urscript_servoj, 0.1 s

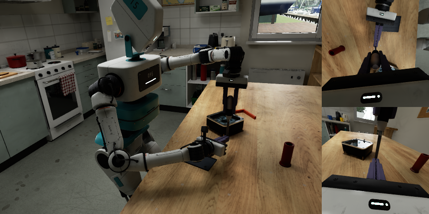R joints 31 27 -42 87 -74 43 -70, 528 39 81, 26 94 -21, 97 -26 0, 2. L joints 102 12 -86 67 99 -100 -31, 531 50 225, 0 -1 -100, -100 -5 0, 29. Torso joints 299. Base. Camera 707 -909 650, -45 80 -39, 88 47 -5
servoj([0.5425, 0.4643, -0.7411, 1.5140, -1.2959, 0.7431, -1.2134]) # right
rq_move(252) # right
servoj([1.7775, 0.2067, -1.5034, 1.1650, 1.7196, -1.7481, -0.5424]) # left
rq_move(197) # left
set_torso([0.299])
set_base([0.000, 0.000, 0.0000])

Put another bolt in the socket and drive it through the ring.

servoj([0.5021, 0.4309, -0.6918, 1.4803, -1.2283, 0.7619, -1.3219]) # right
rq_move(255) # right
servoj([1.7681, 0.2108, -1.5083, 1.1751, 1.7108, -1.7381, -0.5354]) # left
rq_move(255) # left
set_base([0.000, 0.000, 0.0003])
